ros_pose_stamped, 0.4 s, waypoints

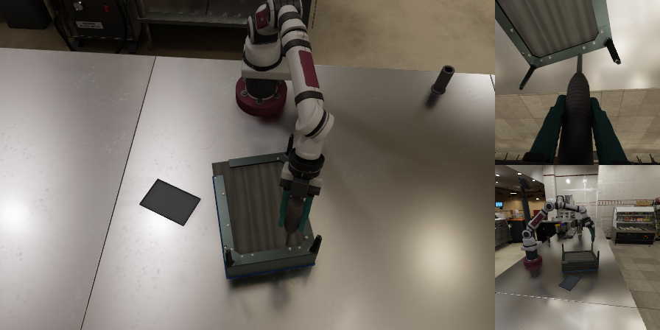R 576 97 254, 42 -9 -90, 19 98 0, 32. Camera 981 36 1108, -54 -5 -84, -8 100 0
pose: {position: {x: 0.5756, y: 0.0968, z: 0.2539}, orientation: {x: 0.093, y: 0.971, z: -0.024, w: 0.219}}
gripper: {position: 0.0323}

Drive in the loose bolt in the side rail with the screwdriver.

pose: {position: {x: 0.5733, y: 0.1033, z: 0.2450}, orientation: {x: 0.086, y: 0.972, z: -0.021, w: 0.218}}
gripper: {position: 0.0004}
